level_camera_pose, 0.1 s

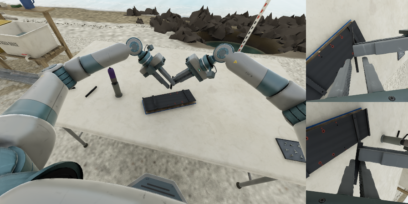R 113 427 503, -69 71 16, -69 -71 16, 11. L 92 425 476, 69 71 -17, 69 -70 -16, 26. Base. Head 14 50. Camera 1320, 0 77 64, 100 0 0
R528607376431571516431429516011 L523606369569571483569430484026 B500500500 E500500

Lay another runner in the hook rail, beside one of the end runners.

R528607376431571516431429516000 L516600370568571484569430485026 E499500
